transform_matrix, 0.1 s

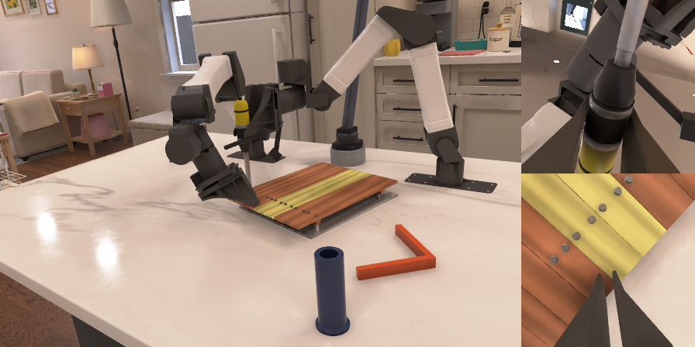R 447 12 54, -13 41 -90, 76 63 18, 9. L 388 -52 180, 99 -14 -1, 14 99 -2, 31. Camera 1110 585 411, -73 -60 -32, -61 79 -10
right matrix: -0.638 0.758 -0.133 0.447 0.659 0.627 0.415 0.012 0.398 0.177 -0.900 0.054; gripper: 0.009
left matrix: -0.011 0.136 0.991 0.388 -0.023 0.990 -0.136 -0.052 -1.000 -0.024 -0.008 0.180; gripper: 0.031

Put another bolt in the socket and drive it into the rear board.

right matrix: -0.638 0.758 -0.133 0.447 0.659 0.627 0.414 0.012 0.398 0.177 -0.900 0.054
left gripper: 0.026
